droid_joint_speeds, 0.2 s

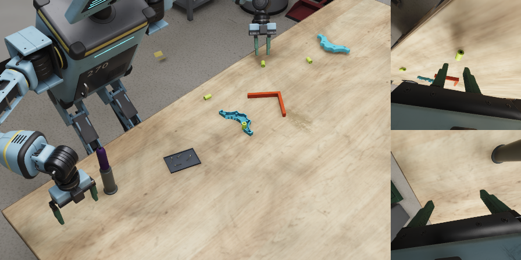R joints 120 67 -90 94 90 -89 28, 521 -429 104, 0 0 -100, 0 100 0, 110. L joints 116 109 -101 95 124 -58 -71, 361 599 62, 42 -38 -82, 68 73 0, 36. Torso joints 346. Base. Camera 1402 -717 1251, -53 47 -70, 69 73 -4

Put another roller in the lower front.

[0.00, 0.00, 0.00, 0.00, 0.00, 0.00, 0.00, 0.00, 0.01, 0.02, -0.06, -0.05, 0.07, 0.03, -0.09, 0.67, 0.000, 0.000, 0.000, 0.00]
